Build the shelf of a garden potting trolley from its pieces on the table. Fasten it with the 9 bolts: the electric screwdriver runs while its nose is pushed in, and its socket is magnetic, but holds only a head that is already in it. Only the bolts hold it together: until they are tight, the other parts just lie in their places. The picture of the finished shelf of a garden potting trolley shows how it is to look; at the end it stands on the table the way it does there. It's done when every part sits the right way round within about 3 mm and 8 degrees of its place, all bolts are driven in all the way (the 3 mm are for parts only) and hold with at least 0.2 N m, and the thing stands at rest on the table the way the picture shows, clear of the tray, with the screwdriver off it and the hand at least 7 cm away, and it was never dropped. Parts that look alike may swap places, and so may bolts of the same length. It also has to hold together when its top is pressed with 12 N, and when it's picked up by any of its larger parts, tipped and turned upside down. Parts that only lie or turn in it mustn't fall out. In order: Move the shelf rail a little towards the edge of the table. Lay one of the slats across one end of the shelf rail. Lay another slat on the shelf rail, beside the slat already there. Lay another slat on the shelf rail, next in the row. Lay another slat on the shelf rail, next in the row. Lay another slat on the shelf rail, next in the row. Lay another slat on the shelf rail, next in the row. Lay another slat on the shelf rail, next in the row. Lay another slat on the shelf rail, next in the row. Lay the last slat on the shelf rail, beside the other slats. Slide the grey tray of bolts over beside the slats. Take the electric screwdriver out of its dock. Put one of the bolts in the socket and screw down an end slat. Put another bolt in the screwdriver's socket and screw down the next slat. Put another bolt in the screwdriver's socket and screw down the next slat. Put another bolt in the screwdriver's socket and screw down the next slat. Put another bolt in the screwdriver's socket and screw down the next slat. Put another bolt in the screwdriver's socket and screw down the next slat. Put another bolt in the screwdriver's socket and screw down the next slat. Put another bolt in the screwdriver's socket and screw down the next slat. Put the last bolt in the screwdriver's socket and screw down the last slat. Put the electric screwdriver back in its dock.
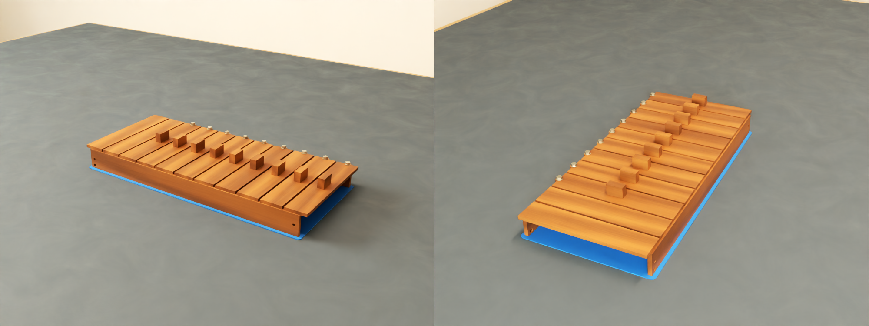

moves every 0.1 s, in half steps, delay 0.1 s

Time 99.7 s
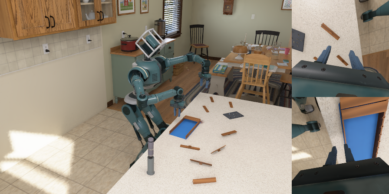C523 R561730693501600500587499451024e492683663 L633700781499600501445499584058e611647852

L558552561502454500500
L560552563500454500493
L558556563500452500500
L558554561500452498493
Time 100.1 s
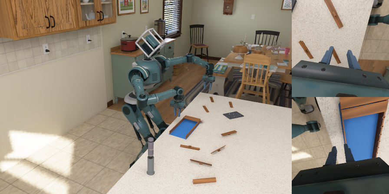C523 R561730693501600500587499451024e492683663 L645711795498600501420498560044e610652859

L558552559500454498500
L558552559500454500494
L555550558500454500500
L548544553500458500500
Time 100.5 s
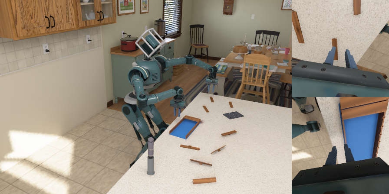C523 R561730693501600500587499451024e492683663 L656723807498600500405498530030e609657863

L537530539500470498500
L523518524502482498500
L510508510
L502502502500498500503
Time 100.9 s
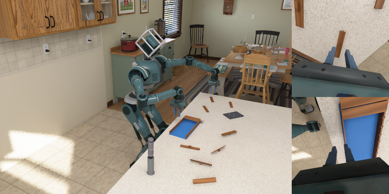C523 R561730693501600500587499451024e492683663 L663728815499600500401499511030e609661864

hold
L500500500500500500497
hold
hold
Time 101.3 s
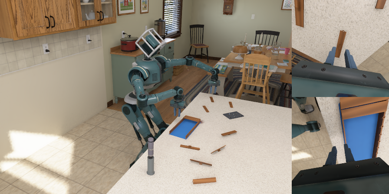C523 R561730693501600500587499451024e492683663 L663729815499600500401499510028e609661864

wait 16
L500504502
L499512504
L500530508
L500548510e500512500
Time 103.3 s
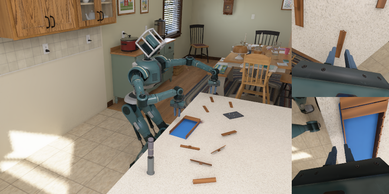C523 R561730693501600500587499451024e492683663 L663730815499600500401499510028e609661864

L500554510
L502550508
L502546508
L501536504
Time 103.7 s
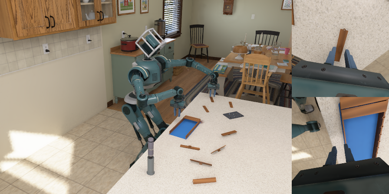C523 R561730693501600500587499451024e492683663 L663740817499600500401499510028e609664864

L500524500
L502514500
L502506500
hold
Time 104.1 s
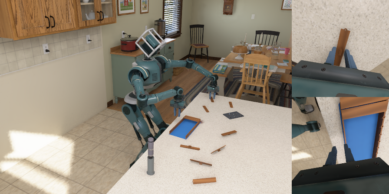C523 R561730693501600500587499451024e492683663 L663746817499600500401499510028e609667863

L500500500500500500472
L500500500
hold
hold
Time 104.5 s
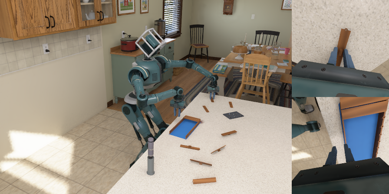C523 R561730693501600500587499451024e492683663 L663746817499600500401499510015e609667863

hold
hold
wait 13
L500494500
L500486500
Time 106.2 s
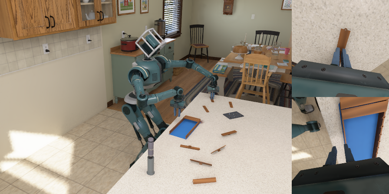C523 R561730693501600500587499451024e492683663 L663746817499600500401499510007e609667863

L500470498
L497452497500498500500
L491440486500492500500
L483438469500482500500
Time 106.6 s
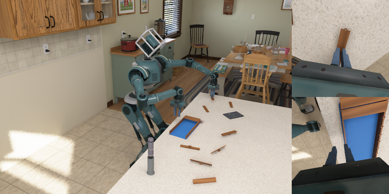C523 R561730693501600500587499451024e492683663 L663738817499600500400499509007e609665864

L472450447500470500500
L464470428500460500500
L458488417500452502500e512486461
Re502500500 L457498413500450500500
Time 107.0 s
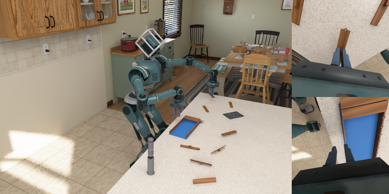C523 R561730693501600500587499451024e492683663 L657729805499600500401499486007e610661862

L457500413500448500500e512492450
Re502510500 L453502414500448500500
L455494413498448500500e508486443
L453502414500450500500
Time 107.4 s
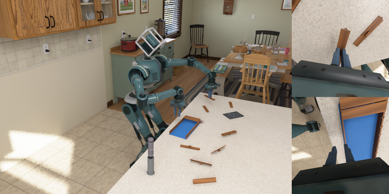C523 R561730693501600500587499451024e492682664 L647729786499600500413499451007e612659852

L458492411498448500500
L457496413500448500500
L457496413500448500500
L457498411500450500500
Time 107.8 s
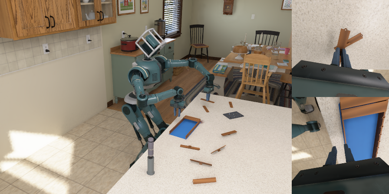C523 R561730693501600500587499451024e492683663 L639728767499600500437499422007e613658838

L456500409498450500500
L456502409500448500500
L457502411500450500500
L458502417500452498500
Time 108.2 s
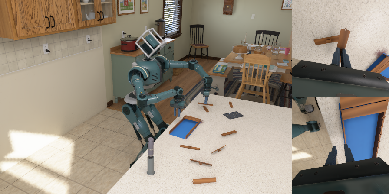C523 R561730693501600500587499451024e492683663 L630728748499600500470499405007e612659822

L465500434498460498500
L476502454498472500500
L489502476500484500500
L496502491
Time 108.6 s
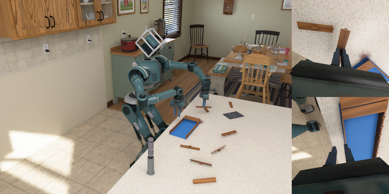C523 R561730693501600500587499451024e492683663 L624729736499600499494499400007e608660809

L500500498
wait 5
B500500499
B500502491
B501504478
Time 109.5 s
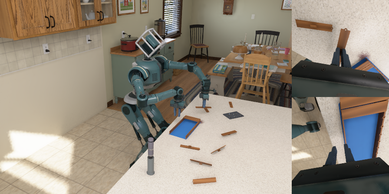C523 R561730693501600500587499451024e492683663 L624729735499600499495499400007e607660807

B502507463
B503509449
B504511438
B505513430
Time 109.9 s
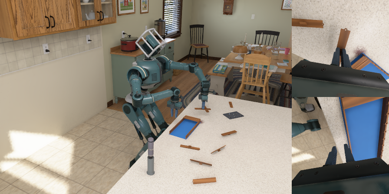C523 R553730689501600500582499443024e482683666 L619729725499600499486499401007e610660798

B505514425
B505513424
B504513427
B504512432
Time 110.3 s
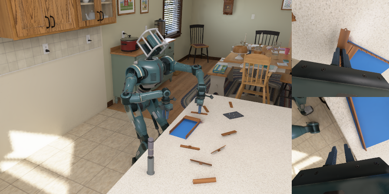C523 R534730683501600500568499427024e460683676 L607729704499600500465499406007e613660778

B504511441
B503508452
B502506465
B501503480
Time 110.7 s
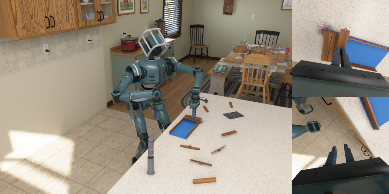C523 R518730681501600500555499416024e443683688 L593729690499600500449499414007e612660761

hold
hold
hold
hold
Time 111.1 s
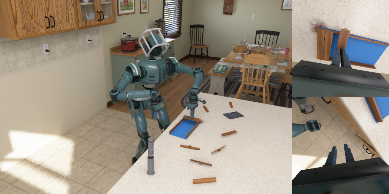C523 R515730681501600500552499414024e440683690 L590729687499600500446499416007e611660758

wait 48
L499504504
L498510511
L497520523498500498500
L493530534497500497500
